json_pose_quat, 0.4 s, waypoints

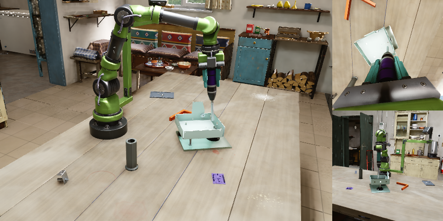R 427 110 1030, 12 7 -99, 93 34 14, 37. Camera 668 -895 1361, -36 84 -41, 91 41 4
{"arm": {"position": [0.427, 0.110, 1.030], "rotation": [0.031, 0.571, 0.818, 0.064], "gripper": 0.037}}

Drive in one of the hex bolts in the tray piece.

{"arm": {"position": [0.425, 0.126, 1.016], "rotation": [0.030, 0.599, 0.797, 0.075], "gripper": 0.000}}
